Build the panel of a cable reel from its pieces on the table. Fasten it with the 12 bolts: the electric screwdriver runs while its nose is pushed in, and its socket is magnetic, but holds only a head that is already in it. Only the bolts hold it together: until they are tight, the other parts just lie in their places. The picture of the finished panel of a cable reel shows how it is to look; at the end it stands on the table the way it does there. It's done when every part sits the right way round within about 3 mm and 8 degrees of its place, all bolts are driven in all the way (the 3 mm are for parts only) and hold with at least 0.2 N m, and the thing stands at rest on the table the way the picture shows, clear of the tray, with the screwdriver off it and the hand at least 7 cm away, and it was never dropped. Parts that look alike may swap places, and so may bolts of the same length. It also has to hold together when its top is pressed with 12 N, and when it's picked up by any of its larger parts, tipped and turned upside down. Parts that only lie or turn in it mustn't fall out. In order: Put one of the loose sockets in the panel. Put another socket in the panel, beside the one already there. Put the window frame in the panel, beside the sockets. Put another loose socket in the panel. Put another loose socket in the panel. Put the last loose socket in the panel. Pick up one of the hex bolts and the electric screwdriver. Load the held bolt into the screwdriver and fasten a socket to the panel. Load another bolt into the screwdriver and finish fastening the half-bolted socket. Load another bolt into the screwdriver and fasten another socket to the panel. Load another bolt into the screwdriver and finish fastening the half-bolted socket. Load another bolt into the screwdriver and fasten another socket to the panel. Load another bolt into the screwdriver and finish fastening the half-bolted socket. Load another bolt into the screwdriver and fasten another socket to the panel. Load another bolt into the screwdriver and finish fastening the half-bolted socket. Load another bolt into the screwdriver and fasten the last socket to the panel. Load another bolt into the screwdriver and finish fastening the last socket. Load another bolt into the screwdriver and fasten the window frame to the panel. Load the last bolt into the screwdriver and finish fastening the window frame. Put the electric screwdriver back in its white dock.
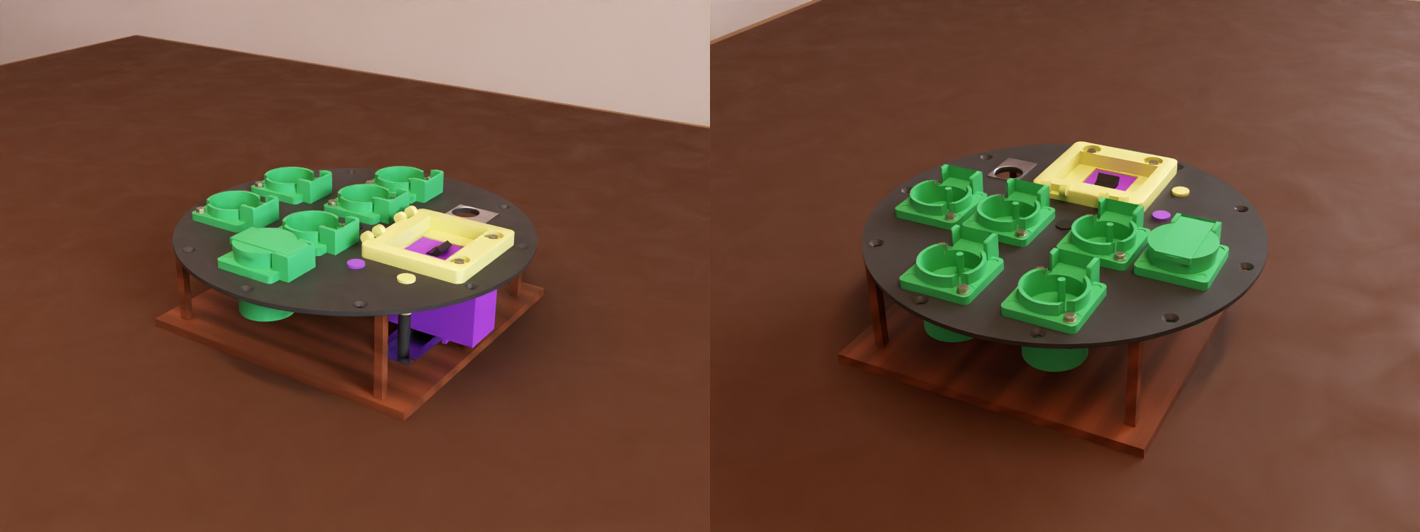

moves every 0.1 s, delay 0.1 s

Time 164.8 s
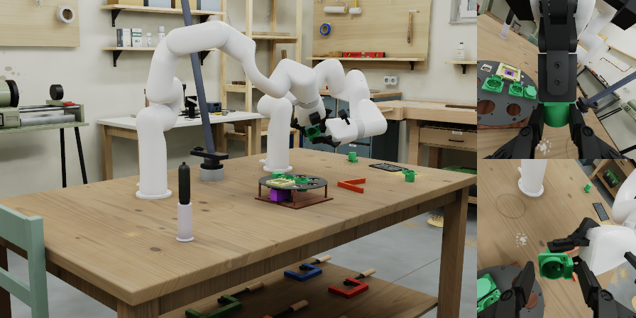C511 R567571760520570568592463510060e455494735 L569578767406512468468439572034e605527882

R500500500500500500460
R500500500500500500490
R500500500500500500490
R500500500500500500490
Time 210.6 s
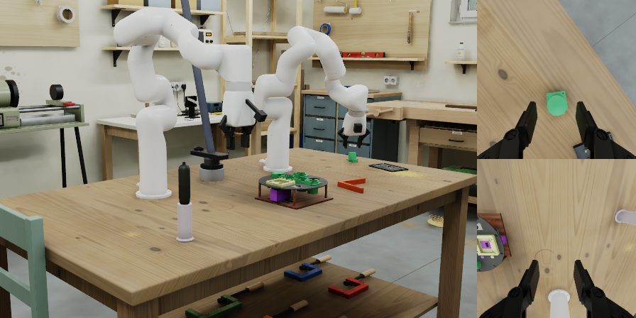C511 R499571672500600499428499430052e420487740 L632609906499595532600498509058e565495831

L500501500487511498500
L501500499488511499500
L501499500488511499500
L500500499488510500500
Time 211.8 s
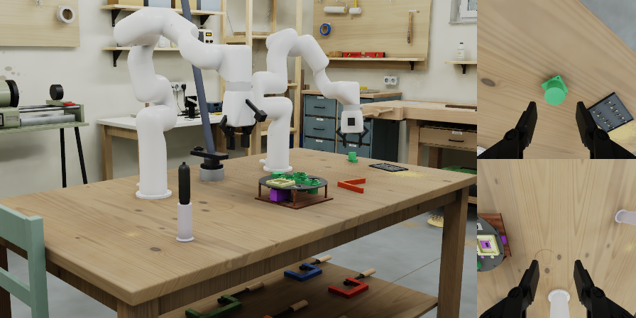C511 R499571672500600499428499430052e420487740 L632609906504599489597493475058e550489878

hold
hold
L500500500
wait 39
L500503500
L500506500
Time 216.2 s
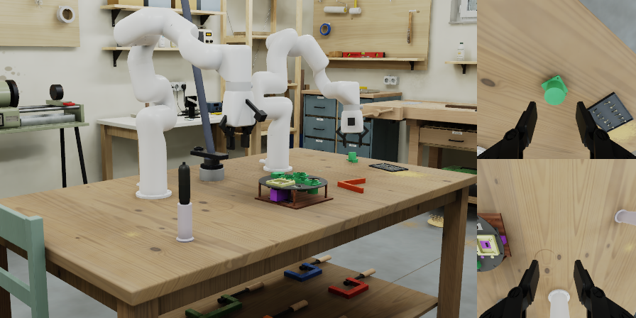C511 R499571672500600499428499430052e420487740 L633609906504599489597493475058e550489878

L500512500
L501518500
L500521500
L501519500
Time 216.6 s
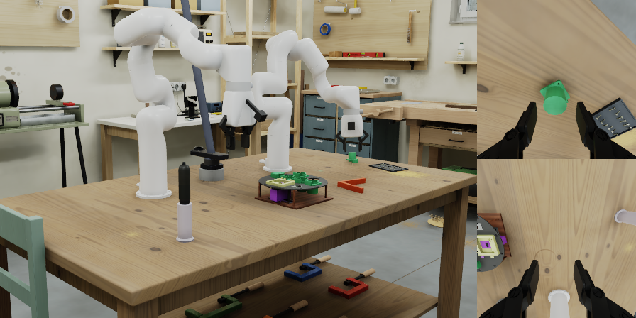C511 R499571672500600499428499430052e420487740 L633615906504599489597493475058e550491884

L500514500
L500509500
L501505500
hold
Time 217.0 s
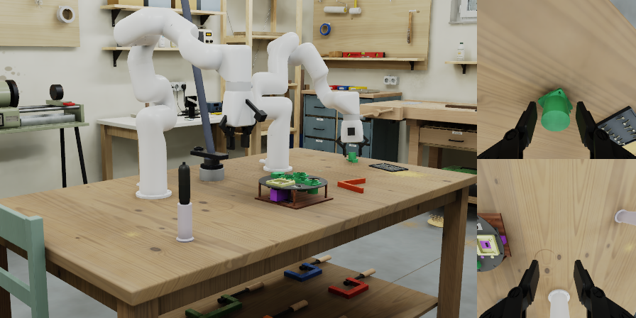C511 R499571672500600499428499430052e420487740 L633620906504599489597493475058e552494890

hold
L500500500500500500460
L499500501500500501460
L499500501500500501460
hold
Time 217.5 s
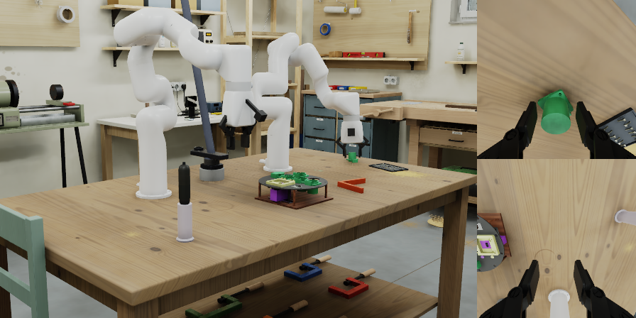C511 R499571672500600499428499430052e420487740 L633621906504599489597493475057e553495891

L500500500500500500460
L501500500500500499460
hold
L500500500500500500500
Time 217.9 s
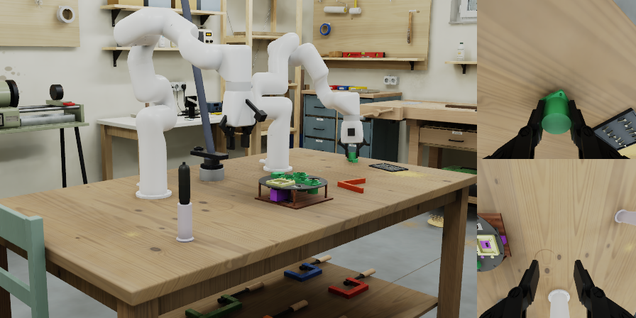C511 R499571672500600499428499430052e420487740 L633621906504599489597493475035e553495891

hold
hold
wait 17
R501500502 L500499500
R504500505501499498500 L500496500
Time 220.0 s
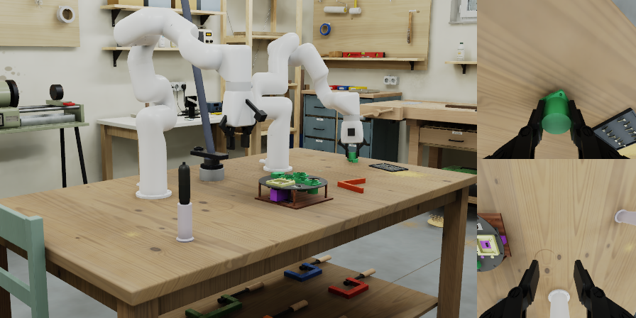C511 R499571672500600499428499430052e420487740 L633621906504599489597493475035e553495891

R508500511502498496500 L500491499
R512500516504497494500 L499486496501499501500
R517500523505496491514 L497483493502498503500
R521500530506495489500 L494482487503497504500
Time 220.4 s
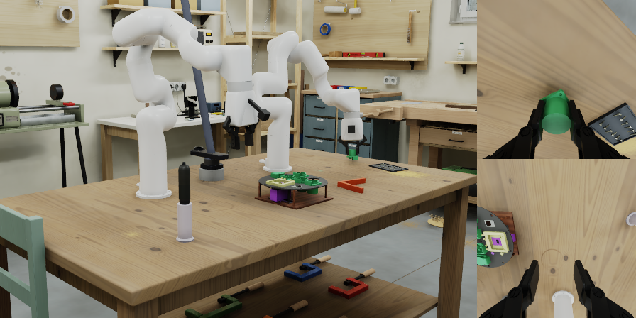C511 R504571678506600503431507428051e419487741 L633616905503599490597494476035e551493887

R525499536507494487500 L491482481505494507500
R526500538508494486500 L487486473507492510500
R526500537508494486500 L483490467508490513500
R527499539509493486500 L482492461509489514500
